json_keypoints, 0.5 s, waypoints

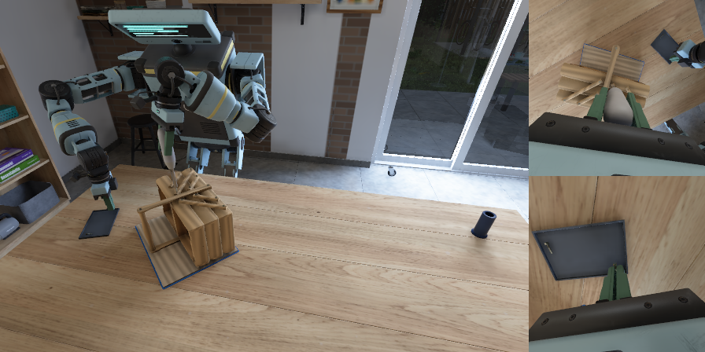R 515 -177 793, 0 0 -100, -88 -47 0, 2. L 563 135 1094, 18 -16 -97, -65 -76 1, 33. Base. Camera 1211 565 1468, -82 -18 -54, -21 98 0
{"right": {"points": [514.3, -177.1, 913.1, 524.3, -171.4, 793.1, 504.9, -181.9, 793.0]}, "left": {"points": [541.5, 154.6, 1210.8, 545.7, 114.8, 1094.6, 580.3, 155.2, 1094.2]}, "base": [0.0, 0.0, 0.000]}

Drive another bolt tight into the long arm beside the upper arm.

{"right": {"points": [513.9, -177.4, 913.4, 525.2, -171.0, 793.5, 503.4, -182.7, 793.3]}, "left": {"points": [542.4, 153.9, 1207.1, 557.5, 126.7, 1090.7, 570.7, 142.0, 1090.6]}, "base": [0.0, 0.1, 0.000]}
